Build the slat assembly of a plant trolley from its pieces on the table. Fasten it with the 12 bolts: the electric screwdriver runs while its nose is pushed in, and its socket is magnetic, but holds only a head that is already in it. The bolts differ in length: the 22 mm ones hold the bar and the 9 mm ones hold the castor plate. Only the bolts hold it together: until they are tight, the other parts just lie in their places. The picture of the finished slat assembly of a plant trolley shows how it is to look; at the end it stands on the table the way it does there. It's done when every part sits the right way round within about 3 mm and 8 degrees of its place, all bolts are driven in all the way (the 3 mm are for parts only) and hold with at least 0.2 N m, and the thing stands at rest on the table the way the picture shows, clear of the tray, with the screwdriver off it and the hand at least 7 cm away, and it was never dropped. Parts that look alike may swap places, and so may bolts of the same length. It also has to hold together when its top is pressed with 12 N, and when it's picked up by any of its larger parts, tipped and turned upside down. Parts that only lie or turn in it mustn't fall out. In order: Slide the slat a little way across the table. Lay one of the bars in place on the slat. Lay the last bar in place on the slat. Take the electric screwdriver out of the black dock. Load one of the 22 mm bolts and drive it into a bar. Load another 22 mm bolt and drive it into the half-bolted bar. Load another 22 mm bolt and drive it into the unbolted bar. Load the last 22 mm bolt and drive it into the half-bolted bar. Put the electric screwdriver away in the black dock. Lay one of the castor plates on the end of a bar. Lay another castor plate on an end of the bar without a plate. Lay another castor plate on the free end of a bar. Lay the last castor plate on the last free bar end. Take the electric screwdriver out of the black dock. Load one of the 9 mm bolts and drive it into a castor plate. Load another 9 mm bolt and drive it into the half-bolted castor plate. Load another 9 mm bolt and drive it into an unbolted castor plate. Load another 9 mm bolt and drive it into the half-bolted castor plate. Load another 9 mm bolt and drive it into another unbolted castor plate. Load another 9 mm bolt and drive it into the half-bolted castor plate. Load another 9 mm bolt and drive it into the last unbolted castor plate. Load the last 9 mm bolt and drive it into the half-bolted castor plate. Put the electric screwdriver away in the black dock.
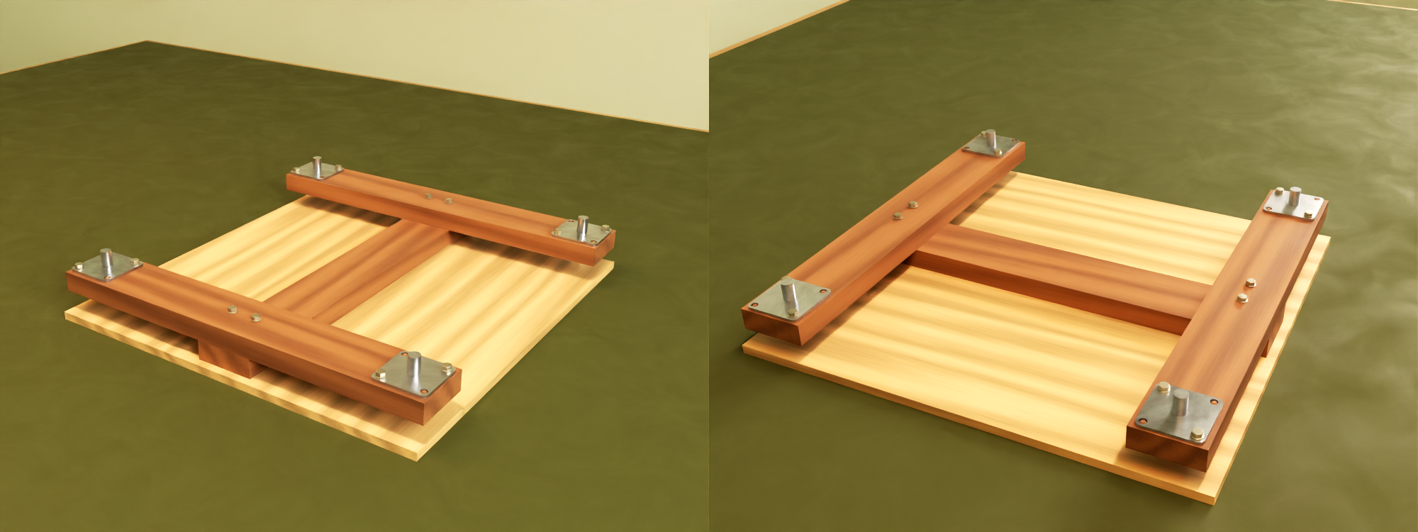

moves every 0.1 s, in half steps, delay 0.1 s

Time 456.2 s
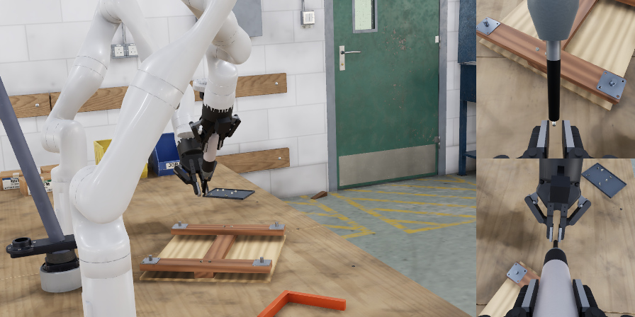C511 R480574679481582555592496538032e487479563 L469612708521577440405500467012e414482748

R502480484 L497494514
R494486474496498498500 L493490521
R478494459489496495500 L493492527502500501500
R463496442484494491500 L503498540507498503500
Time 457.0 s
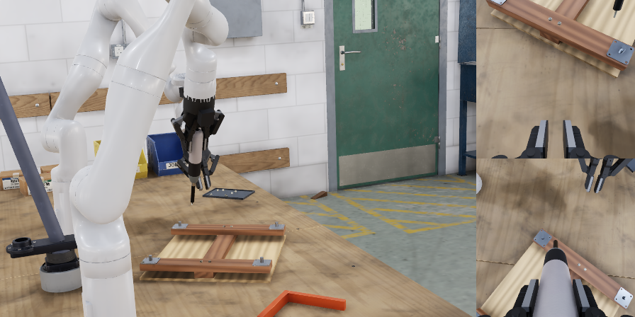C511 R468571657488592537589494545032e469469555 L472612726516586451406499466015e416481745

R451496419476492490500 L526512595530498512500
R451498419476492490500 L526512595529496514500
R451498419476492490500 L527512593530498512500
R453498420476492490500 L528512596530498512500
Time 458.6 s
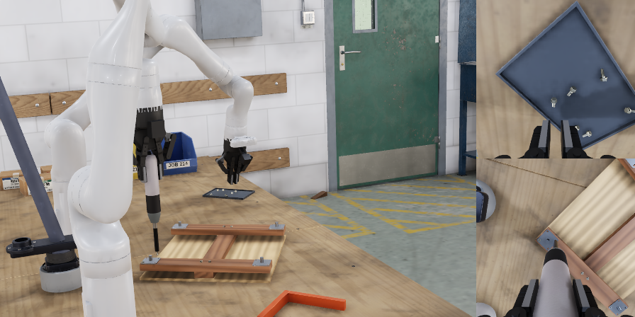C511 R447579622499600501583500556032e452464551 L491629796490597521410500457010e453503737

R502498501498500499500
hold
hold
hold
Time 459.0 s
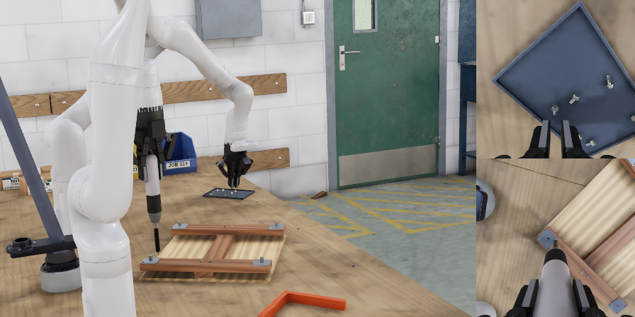C511 R447579622499600500583500556032e452464551 L491631796490597521409500458010e454504737

hold
hold
hold
hold
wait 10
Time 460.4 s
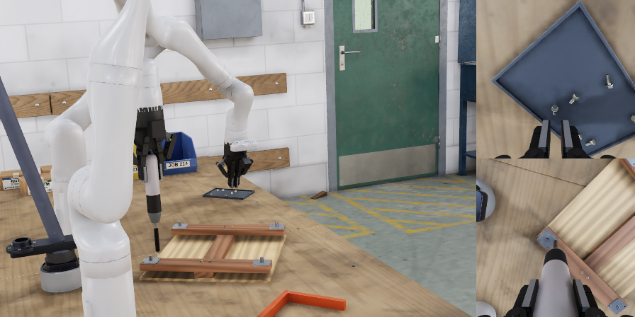C511 R447579622499600500583500556032e452464551 L491631796490597521409500458010e454504737

hold
hold
hold
hold
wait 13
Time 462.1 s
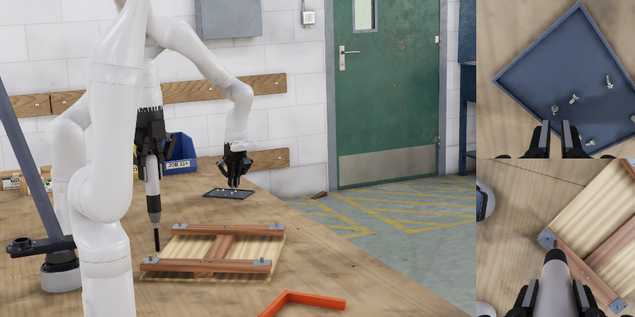C511 R447579622499600500583500556032e452464551 L491631796490597521409500458010e454504737

hold
hold
hold
hold
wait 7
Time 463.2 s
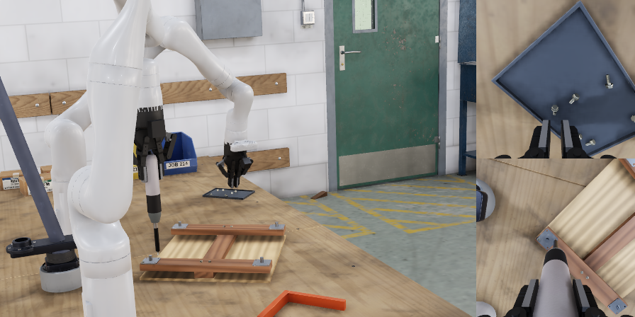C511 R447579622499600500583500556032e452464551 L491631796490597521409500458010e454504737

hold
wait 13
R499502502 L502504501502502501500
R499506502 L502508501504506502500
R499508502 L502514501
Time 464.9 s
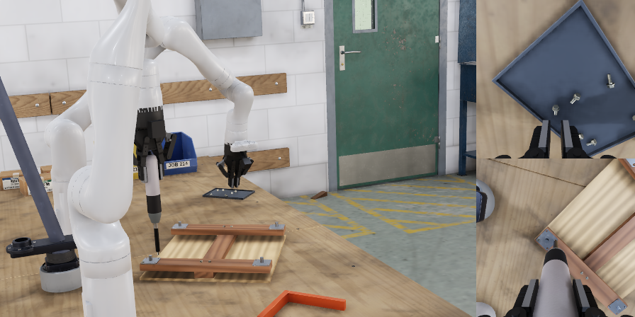C511 R447579622499600500583500556032e453464552 L492631796490597523409500459010e454504736

R499506502 L499514502502502501500
R500504500 L497512501
L501508498
R500500500 L500504500
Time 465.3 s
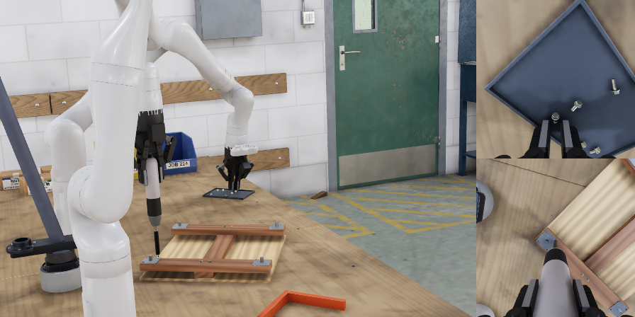C511 R447581622499600500583500556032e454465553 L492634796490597524408500460010e455505736

R500502500 L500504500500500500490
R500502500
hold
hold
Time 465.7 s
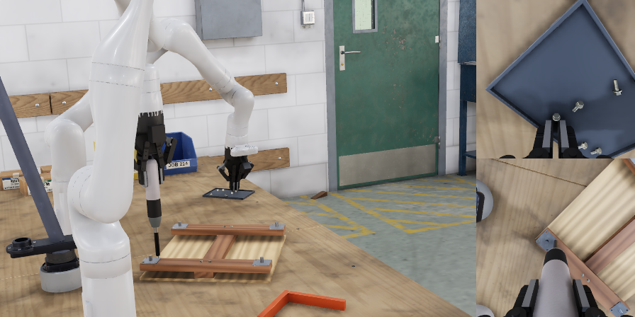C511 R447581622499600500583501556032e454465553 L492634796490597524408500460002e456505736

R500498500
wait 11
R500500500 L498504499500500500514
R500502500 L498504499500500500504
R500506500
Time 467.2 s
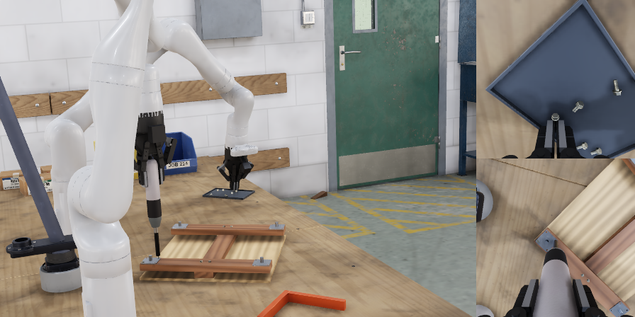C511 R447582622499600500583500556032e454465553 L492634796490597524408501460004e455505736

R501506498
R501506498 L498502499
R499506497 L500494500
L500488500
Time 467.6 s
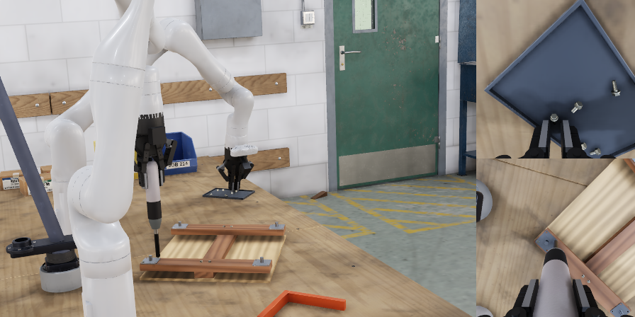C511 R447582622499600500583500556032e454465553 L492634796490597524408500460010e455505736

L501482503
L501484503
R501506498 L500492500
hold
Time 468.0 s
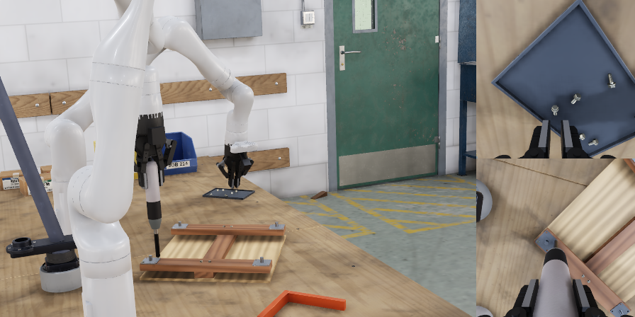C511 R447582622500600500583500556032e454465553 L492631796490597524408500460010e454503736

hold
hold
hold
hold
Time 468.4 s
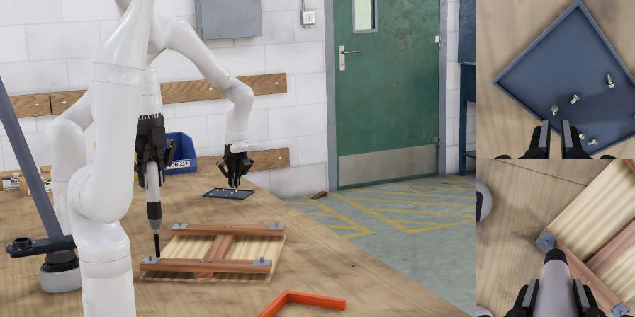C511 R447583622499600500583500556032e454465553 L492631796490597524408500460010e454503736

R498506499
hold
hold
hold
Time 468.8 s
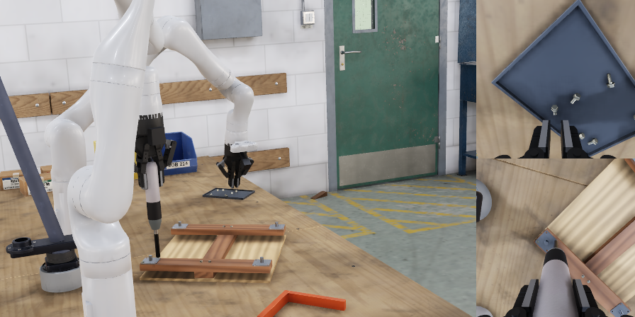C511 R447583622500600500583500556032e455465554 L492631796490597524408500460010e454503736

hold
hold
R501506498
hold
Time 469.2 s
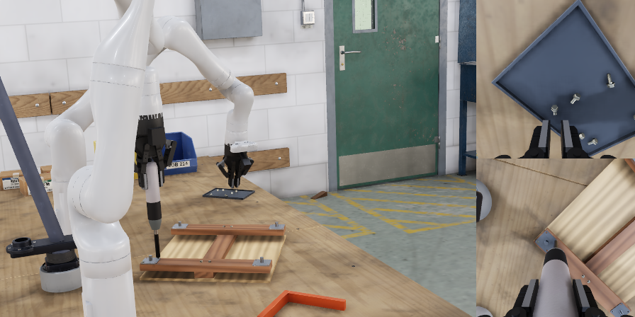C511 R447583622500600500583500556032e455465554 L492631796490597524408500460010e454503736

hold
hold
hold
hold
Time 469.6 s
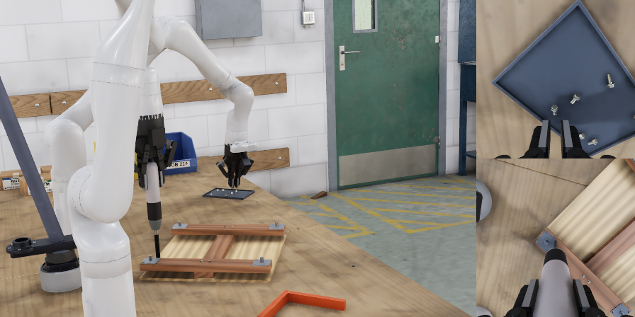C511 R447583622499600500583500556032e455465554 L492631796490597524408500460010e454503736

hold
hold
hold
hold
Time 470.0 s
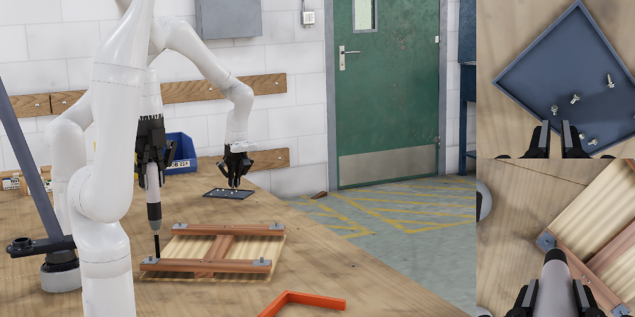C511 R447583622499600500583500556032e455465554 L492631796490597524408500460010e454503736

R499506497
hold
hold
hold
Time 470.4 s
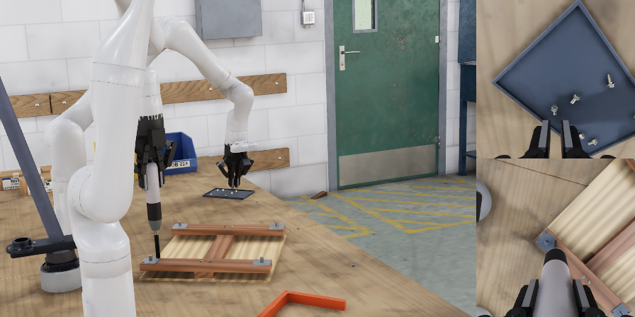C511 R447583622500600500583500556032e454465554 L492631796490597524408500460010e454503736

R500506500
hold
hold
R499506497
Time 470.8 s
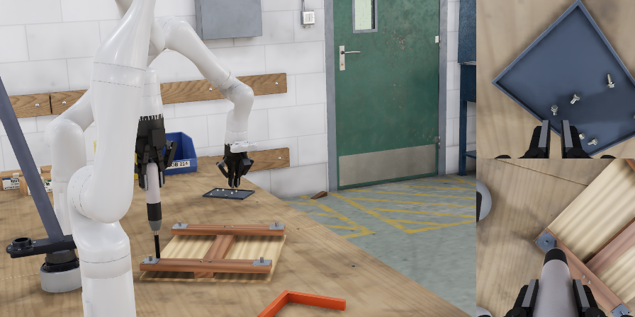C511 R447583622499600500583500556032e455465554 L492631796490597524408500460010e454503736

hold
hold
hold
hold
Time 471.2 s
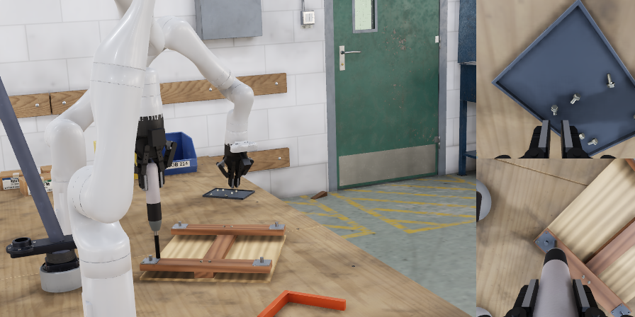C511 R447583622500600500583500556032e455465554 L492631796490597524408500460010e454503736

hold
R501506498
hold
hold
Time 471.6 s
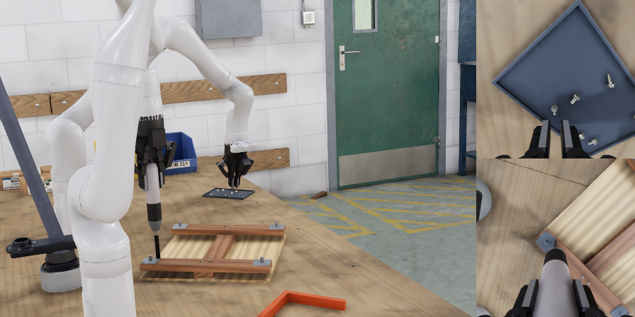C511 R447584622499600500583500556032e455465554 L492631796490597524408500460010e454503736

hold
hold
R499506497
hold
hold
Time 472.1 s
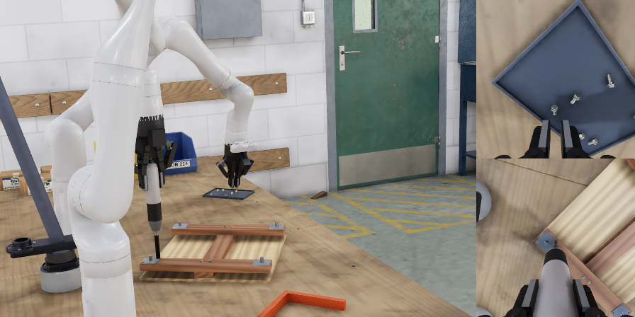C511 R447584622499600500583500556032e455465554 L492631796490597524408500460010e454503736

hold
R500508500
hold
hold
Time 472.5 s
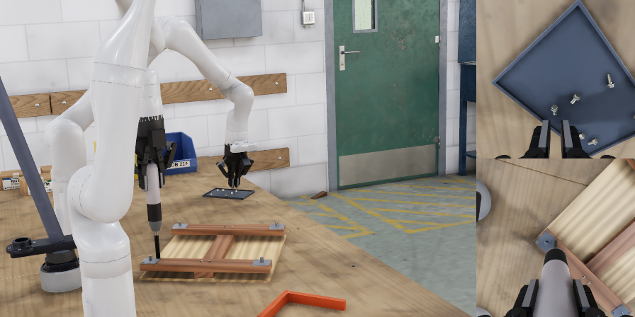C511 R447584622499600500583501556032e455465555 L492631796490597524408500460010e454503736

R499506497
hold
hold
hold
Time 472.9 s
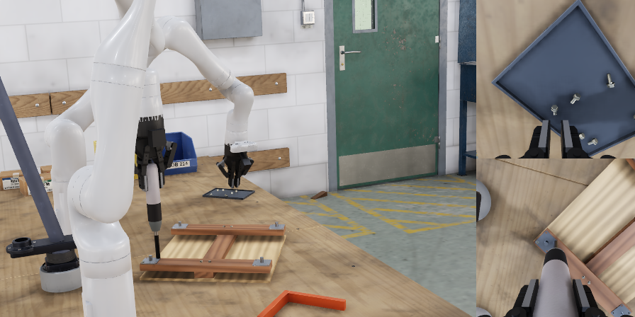C511 R447584622500600500583500556032e455465554 L492631796490597524408500460010e454503736

hold
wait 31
L500500500500500500505
R500504500 L502504496496498498500
R500500500 L506508490491496496500
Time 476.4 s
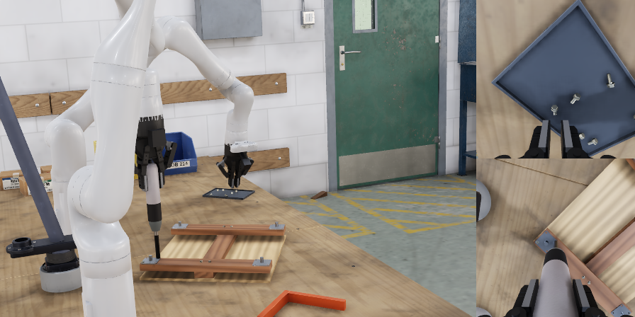C511 R447584622500600500583500556032e455465554 L492631796490597524408500460010e454503736

R500498500500496500500 L506512490491496496497
R500496500500492500500 L505514493
R500496500500490500500 L503512497
R500496500 L500510500
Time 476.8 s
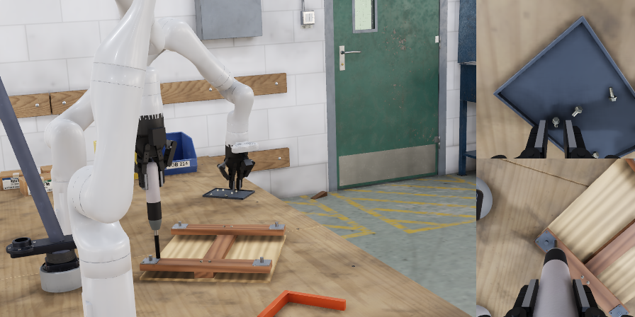C511 R447583622499600500581501559032e455465554 L493633794492598519409500458012e454505739

R499492502 L500506500
R499490502 L498506499500500500495
R500486500
R501486498
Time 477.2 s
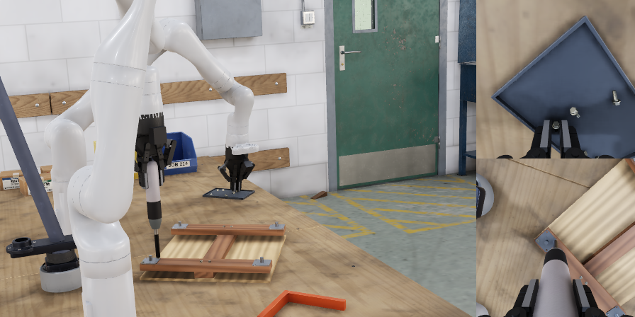C511 R447582623499600500580501561032e455465554 L493634794492598519409501458007e454505739

R502476501502500501500
R504464506
R515462521507508503500
R533468546515518506500
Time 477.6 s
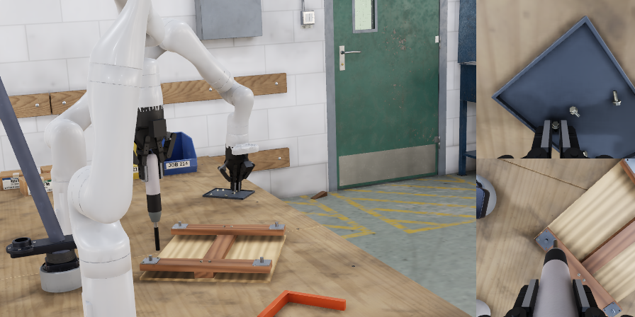C511 R447577623499600501579500561032e452464551 L493634794492598519409501458007e454505739

R544476566520524508500 L494502498
R549484574521526511500 L486500497
R549486576523526512500 L480498496
R551486575523526514500 L479498498
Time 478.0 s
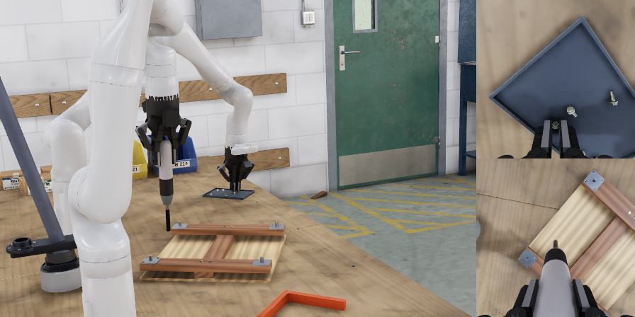C511 R457572637493598516589499545032e457465551 L491634793492598519409500458007e453504738

R550484577524526514500 L485498500
R552484578524526516500 L493500501500500500507
R552484578524526516500e554518511 L500500500
R553484576521524517500
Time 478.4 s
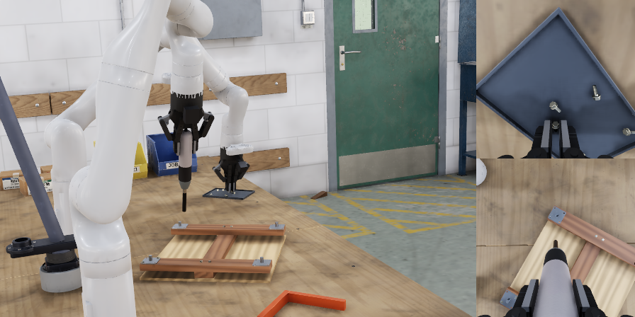C511 R468569654488593535596503527032e467468554 L489634793492598519409501458014e452503739

R548484572521522517500
R547484569520522519500
R538488559517518516500 L498496504494500498500
R529490544514514512500 L497490507485500494500
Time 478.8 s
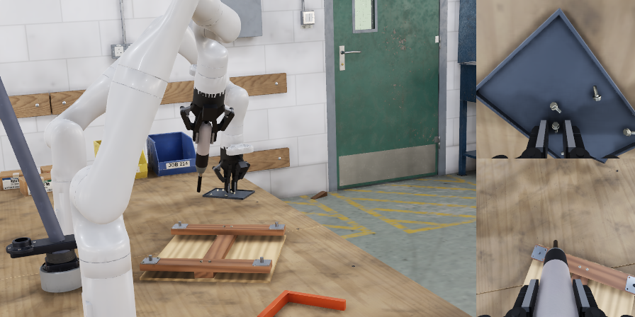C511 R479566669483585550598514511032e478473557 L489634793492598518409500458014e451503740

R513494525510508508500 L495484513480500492500
R505496509 L495486511479500489500
L496492509484500491500
hold
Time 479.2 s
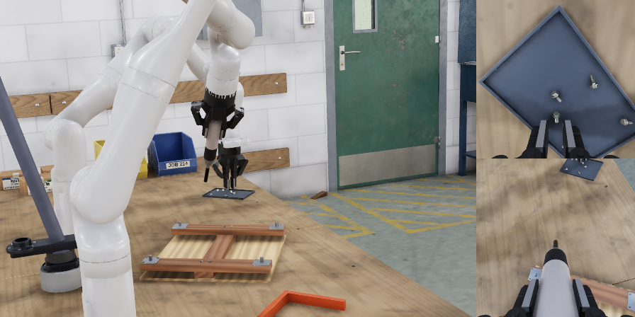C511 R482566673481581555598518507032e480474557 L488631795498600505409500458014e443502750

R500498500
hold
hold
hold
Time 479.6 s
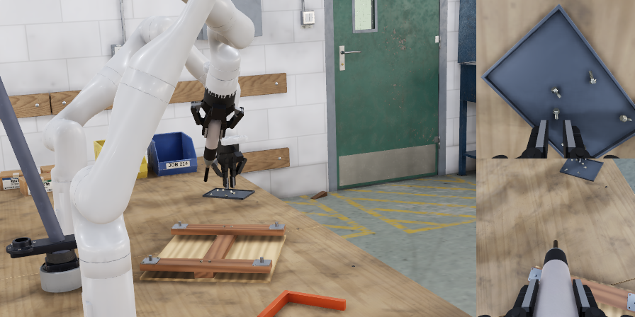C511 R482565673481581555598518507032e480474557 L488631796499600503409500458014e443502751

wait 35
L500502500500500500496
L499506502500496500500
L497512501
L498514499
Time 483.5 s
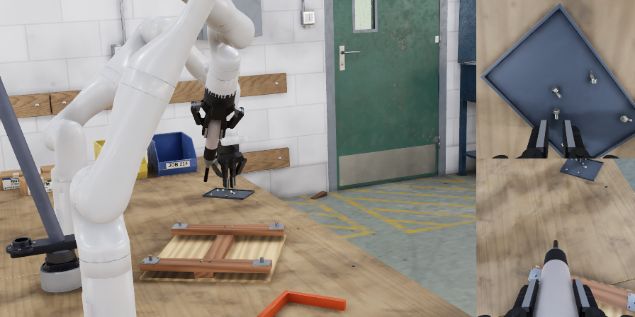C511 R482566673481582555598518507032e480474557 L488632796499600503410500457010e443503751

L500512500
L500510500500498500500
hold
L500502500
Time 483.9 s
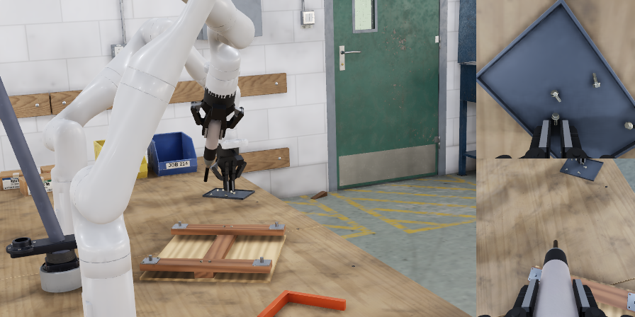C511 R482566673481582555598518507032e480474557 L487634796499600503410500456009e444504752

L500502500500500500491
hold
hold
hold
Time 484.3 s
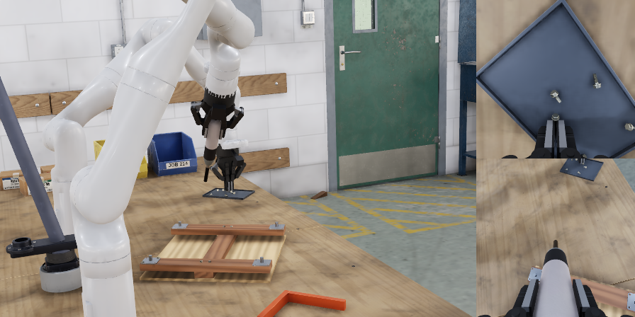C511 R482565673481582555598518507032e480474557 L487634796499600503410500456002e444504752

hold
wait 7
L500498500
L499480497
L498460495498500499500
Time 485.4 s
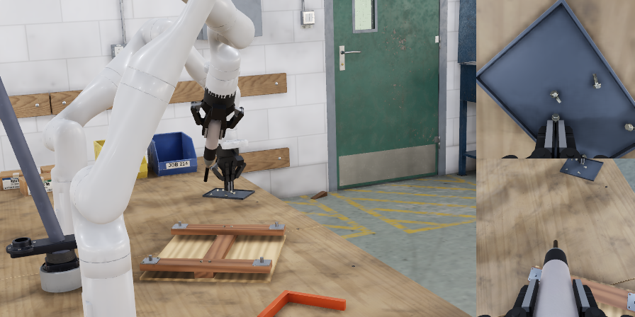C511 R482566673481582555598518507032e480474557 L487633795498600503410500456002e444503751

L497442477494500498500e479464483
L489444454488500497500
L485458431482500497500
L480474418478498495500
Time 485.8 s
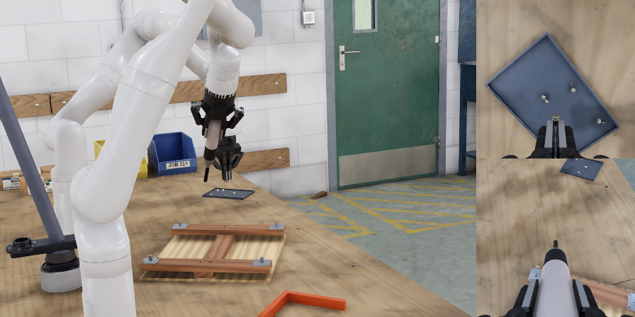C511 R482566673481581555598518507032e480475557 L485622787501600496410499456002e437495748

L476486410476498495500
L478484411476498495500
L479484409476498495500
L477486408476498495500
